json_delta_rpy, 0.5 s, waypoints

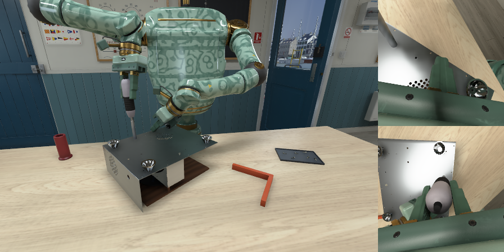R 387 -236 260, 22 -12 -97, -63 -78 -4, 31. L 337 -166 121, -39 -60 -69, -83 55 0, 0. Base. Camera 980 -120 364, -93 13 -35, 14 99 -1

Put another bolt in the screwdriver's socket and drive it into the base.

{"right": {"position": {"x": 0.7, "y": 0.1, "z": 0.6}, "rotation": {"roll": -0.2, "pitch": 0.2, "yaw": 0.0}, "grip": 0.19}, "left": {"position": {"x": -0.6, "y": 1.7, "z": -11.2}, "rotation": {"roll": 1.2, "pitch": -0.3, "yaw": -0.1}}}
